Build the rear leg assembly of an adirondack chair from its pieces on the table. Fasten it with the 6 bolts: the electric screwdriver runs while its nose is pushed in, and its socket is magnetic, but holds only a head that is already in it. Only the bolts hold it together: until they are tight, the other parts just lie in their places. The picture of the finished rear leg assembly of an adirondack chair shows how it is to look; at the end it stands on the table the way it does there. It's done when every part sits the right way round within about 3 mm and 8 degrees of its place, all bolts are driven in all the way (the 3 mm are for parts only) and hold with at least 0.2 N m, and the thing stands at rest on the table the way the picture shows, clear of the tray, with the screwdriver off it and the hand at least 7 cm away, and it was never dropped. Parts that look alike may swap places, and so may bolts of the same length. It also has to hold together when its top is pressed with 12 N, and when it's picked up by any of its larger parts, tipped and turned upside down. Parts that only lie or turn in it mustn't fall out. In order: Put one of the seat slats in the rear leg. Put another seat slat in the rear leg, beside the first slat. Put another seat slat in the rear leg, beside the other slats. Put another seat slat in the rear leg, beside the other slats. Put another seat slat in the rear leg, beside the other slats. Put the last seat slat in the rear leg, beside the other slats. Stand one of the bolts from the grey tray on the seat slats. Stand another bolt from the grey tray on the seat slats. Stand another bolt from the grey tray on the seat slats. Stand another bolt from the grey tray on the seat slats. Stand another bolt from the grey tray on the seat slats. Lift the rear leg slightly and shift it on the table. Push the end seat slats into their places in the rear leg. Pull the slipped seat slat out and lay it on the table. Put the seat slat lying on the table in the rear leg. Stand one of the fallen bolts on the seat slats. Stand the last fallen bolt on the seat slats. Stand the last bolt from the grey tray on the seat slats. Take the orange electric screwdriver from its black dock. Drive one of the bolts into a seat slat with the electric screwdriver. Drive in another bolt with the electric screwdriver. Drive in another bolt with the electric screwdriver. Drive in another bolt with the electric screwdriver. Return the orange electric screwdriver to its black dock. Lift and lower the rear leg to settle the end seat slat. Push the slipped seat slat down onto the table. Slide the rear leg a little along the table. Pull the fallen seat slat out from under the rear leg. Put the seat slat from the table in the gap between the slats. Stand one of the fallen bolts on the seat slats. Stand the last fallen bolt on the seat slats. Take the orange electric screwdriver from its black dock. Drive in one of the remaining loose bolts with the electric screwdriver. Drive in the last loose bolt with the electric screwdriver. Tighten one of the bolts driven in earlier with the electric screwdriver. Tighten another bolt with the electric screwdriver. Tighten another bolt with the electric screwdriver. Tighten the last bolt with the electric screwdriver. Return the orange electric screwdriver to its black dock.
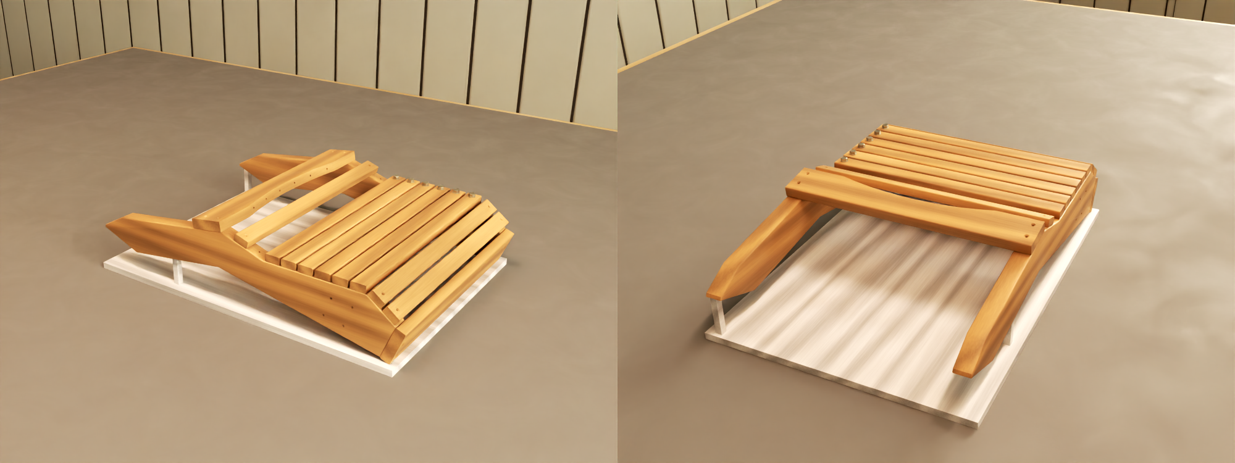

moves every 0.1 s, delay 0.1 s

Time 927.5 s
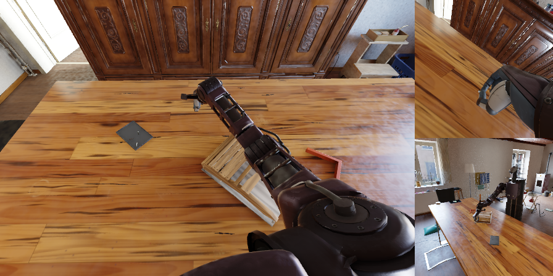C554 R490633387479598499489499599000t515533590i516544592m506537557r492535550l482534546e540601310 E476553

hold
hold
hold
hold
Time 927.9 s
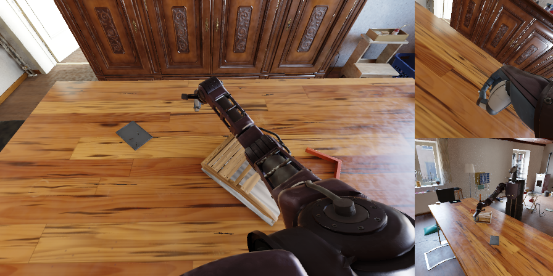C554 R490634387479598499489499599000t515533590i516544592m506537557r492535550l482534546e539601310 E476553

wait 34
R500499498
R502499494500498501500
R506500487499496503500
R511500480499493506500
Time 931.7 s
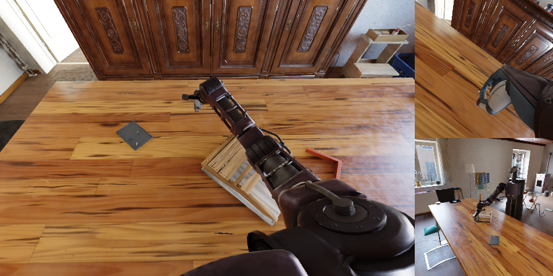C554 R491634386478597498488499599000t515533590i516544592m506537557r492535550l482534546e540602310 E476553

R516502471498490508500
R520502465498487510500
R521503461497485511500
R521502460496485511500
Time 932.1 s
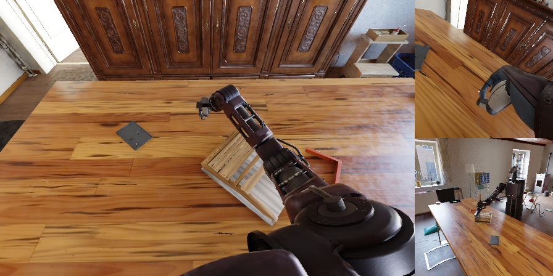C554 R497634374468594492474499596000t515533590i516544591m506537557r492535550l482534546e552606303 E476553

R522503461495485511500
R522503461495485511500
R522503461494485511500
R521503461494485511500
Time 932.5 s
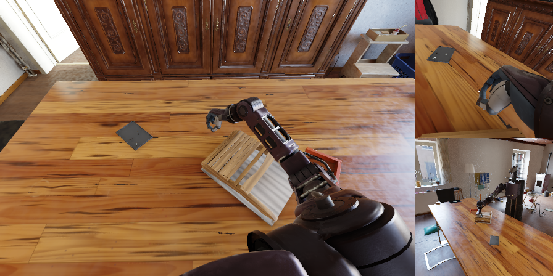C554 R505635359457588480455499589000t515533590i516544591m506537557r492535550l482534546e567608294 E476553

R521503461493485511500
R521503461493485510500
R521503461492485509500
R520504463492485509500e520493485
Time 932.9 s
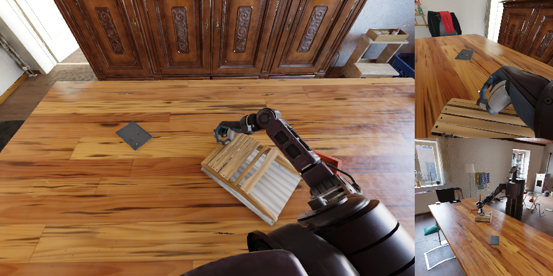C554 R513636344451580464439499579000t515533590i516544591m506537557r492535550l482534546e578608285 E476553

R518506466492486508500e519490489
R516508472494489507500t500502499e517489493
R511511482495493505500e511492497
R506513490497496503500
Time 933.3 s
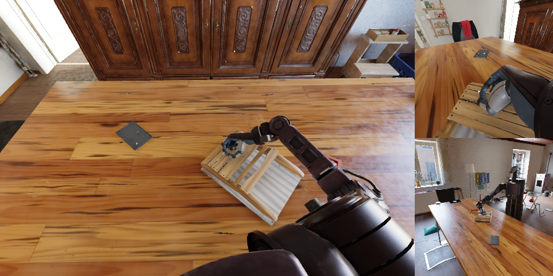C554 R521639331451571449427498568000t515533590i516544591m506537557r492535550l482534546e585604280 E476553

R502513496
R499511498
R498506499500499499500
hold
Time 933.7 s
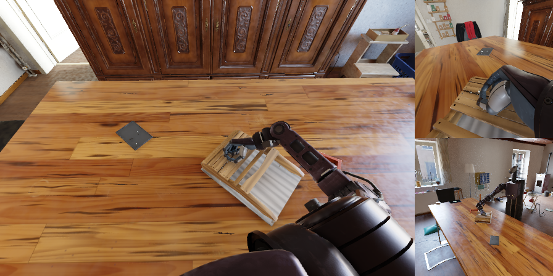C554 R522643330451569446425498566000t515533590i516544591m506537557r492535550l482534546e585604279 E476553

hold
R500500500
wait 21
R499501500
R498502500500501500500
